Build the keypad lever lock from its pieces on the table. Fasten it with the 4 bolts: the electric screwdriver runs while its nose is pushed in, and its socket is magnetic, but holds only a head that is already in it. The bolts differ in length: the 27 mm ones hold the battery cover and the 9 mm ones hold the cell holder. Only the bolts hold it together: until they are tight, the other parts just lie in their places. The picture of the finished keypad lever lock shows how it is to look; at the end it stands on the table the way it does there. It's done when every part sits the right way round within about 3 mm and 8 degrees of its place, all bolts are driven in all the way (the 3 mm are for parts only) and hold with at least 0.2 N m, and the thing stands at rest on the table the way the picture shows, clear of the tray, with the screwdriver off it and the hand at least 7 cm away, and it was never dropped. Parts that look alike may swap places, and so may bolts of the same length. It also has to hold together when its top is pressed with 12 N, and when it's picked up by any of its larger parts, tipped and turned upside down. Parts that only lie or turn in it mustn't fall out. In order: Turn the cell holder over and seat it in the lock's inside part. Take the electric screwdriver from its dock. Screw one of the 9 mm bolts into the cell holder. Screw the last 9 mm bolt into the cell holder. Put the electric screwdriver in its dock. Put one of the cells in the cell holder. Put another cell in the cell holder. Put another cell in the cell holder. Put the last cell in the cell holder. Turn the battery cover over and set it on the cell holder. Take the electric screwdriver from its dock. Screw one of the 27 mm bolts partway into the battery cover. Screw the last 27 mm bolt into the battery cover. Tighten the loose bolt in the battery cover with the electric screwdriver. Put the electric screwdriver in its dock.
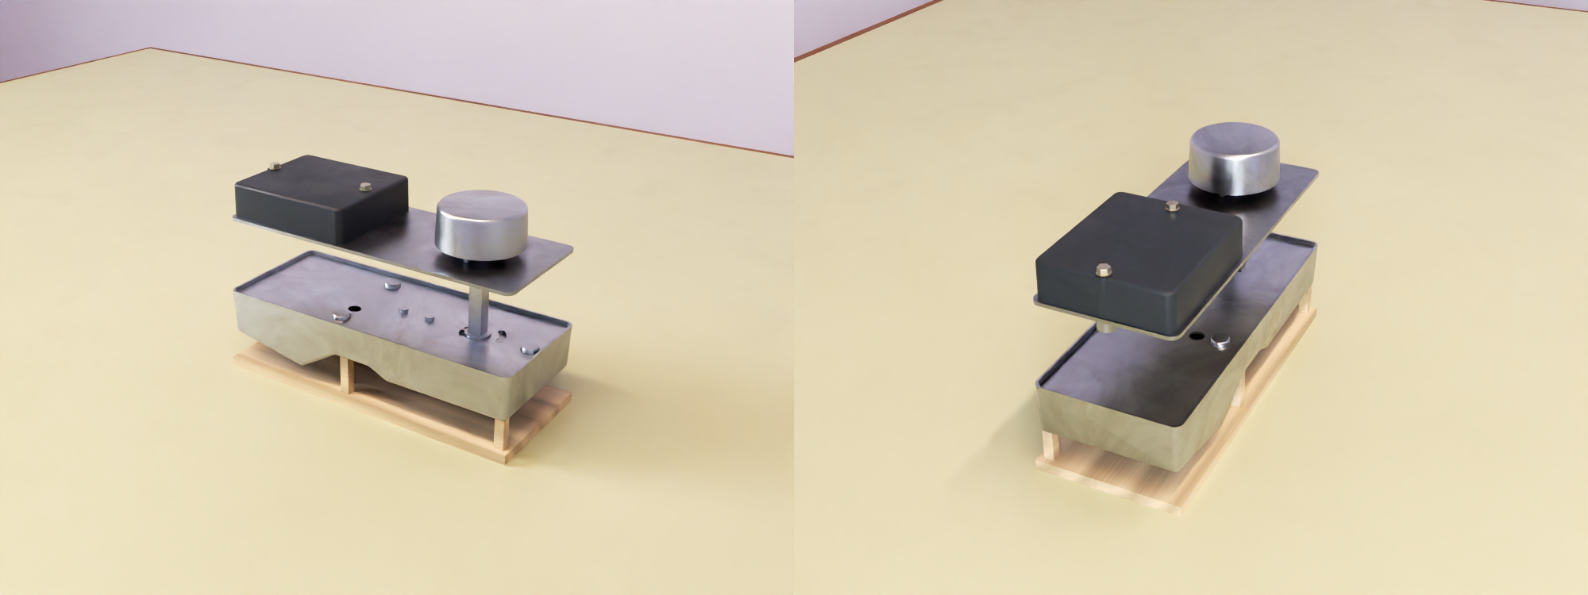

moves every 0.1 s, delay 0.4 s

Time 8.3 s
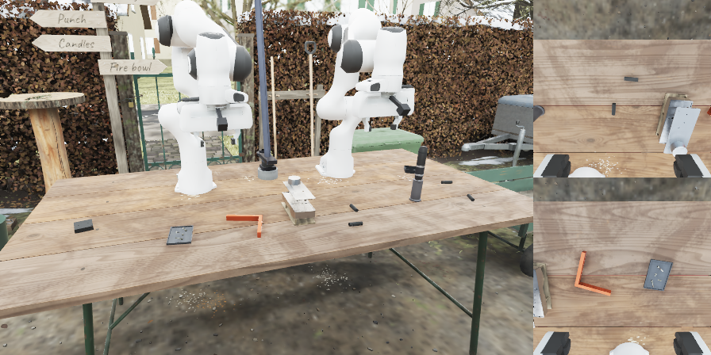C519 R466555487501600500404501470080e425474596 L590550514499600500404499471080e592478632

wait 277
R496501501
R490502502
R480505504
R472509506500499500500
R462515509500498500500
R455518512500498500500
R452520513500498500500
R453522512500498500496
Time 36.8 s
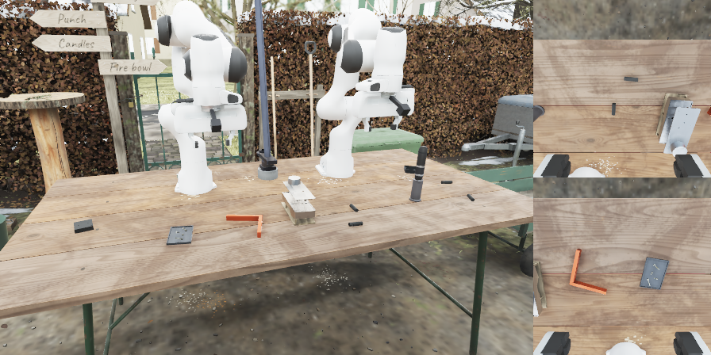C519 R460556488501600500405501470080e424473597 L590550514499600500404499471080e592478632

R454525511500498500500
R453527510500498500500
R453528511500498501500
R453528512500498501500
R455527513500498500500
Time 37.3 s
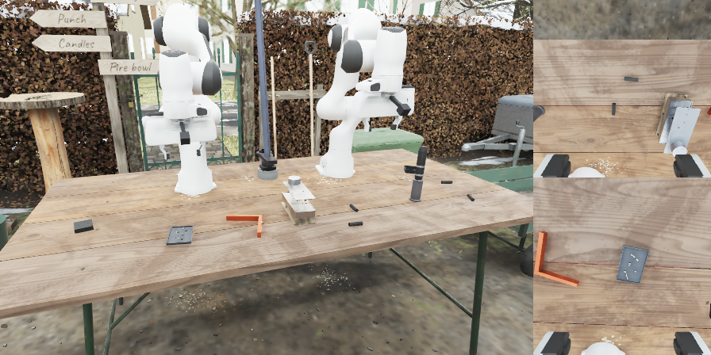C519 R434568495501600500406501466076e419473605 L590550514499600500404499471080e592478632

R455526512500498500500
R455526512500498501500
R455527512500498501500
R455526511500498500500
R455526509500498500500
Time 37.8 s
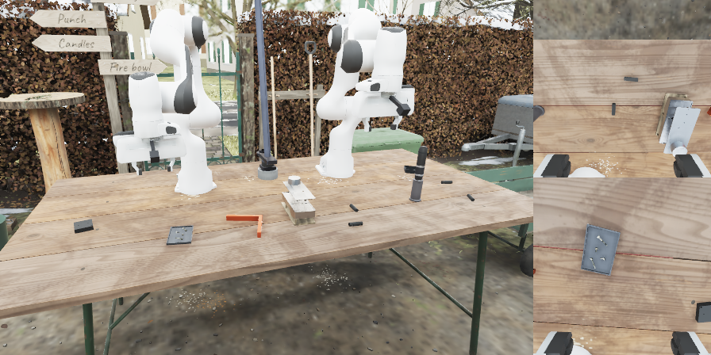C519 R409583501501600500408501461076e416473603 L590550514499600500404499471080e592478632

R455526509499498501500
R457526509499498501500
R457525511
R457525512500498500500
R456527513500498500500
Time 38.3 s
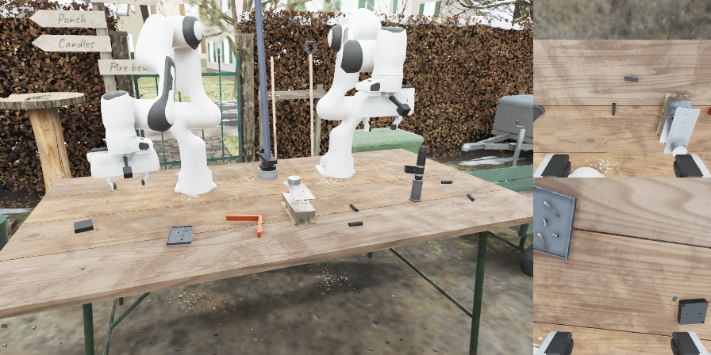C519 R385597507501600500410501457076e413474594 L590550514499600499404499471080e592478632

R456529513500498501500
R454529512500498501500
R454527510
R457524509500499501500
R462521509499499501500
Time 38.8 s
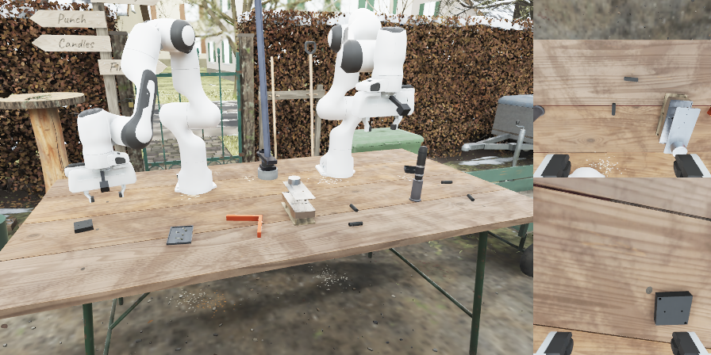C519 R364610513501600500411501454076e410477583 L590550514499600499404499471080e592478632

R472515507499499500500
R481509504
R490503501500500501500
hold
hold
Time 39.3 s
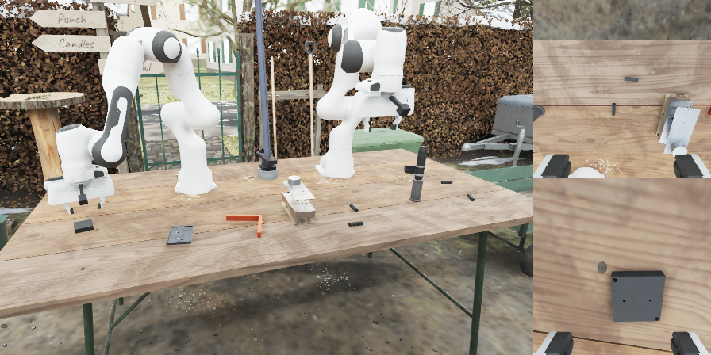C519 R341623519501600500413501451076e400487567 L590550514499600499404499471080e592478632

hold
hold
hold
hold
hold
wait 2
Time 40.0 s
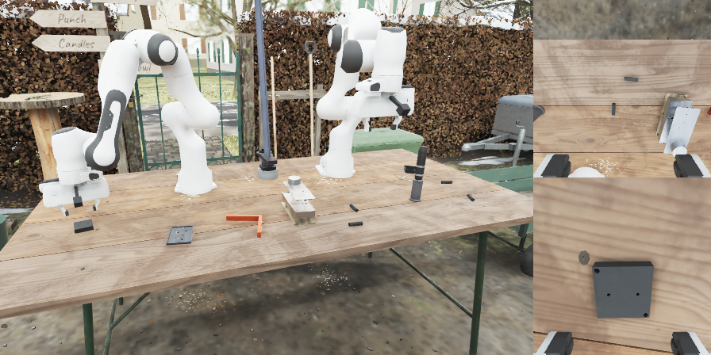C519 R339624519500600500413500451076e398488566 L590550513499600500404499471080e592478632

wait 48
R500501500
R501504499
R502508498
R503513497500499500500
R502517496
R501519496500499500500
R501517496
R501514497
R501510498
